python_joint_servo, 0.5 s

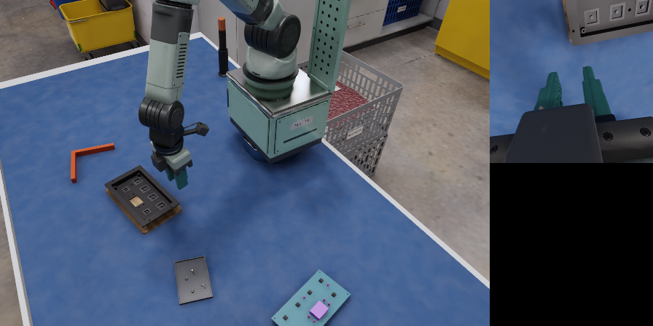R joints -18 39 6 117 -13 29 22, 375 117 895, -6 -8 -99, 23 -97 7, 29. Camera 574 795 1602, -37 -62 -69, -86 51 0
arm.servo_j([-0.323, 0.686, 0.099, 2.051, -0.233, 0.506, 0.387])
arm.gripper.move(0.029)

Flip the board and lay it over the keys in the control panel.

arm.servo_j([-0.688, 0.603, 0.049, 2.063, -0.243, 0.572, 0.698])
arm.gripper.move(0.094)
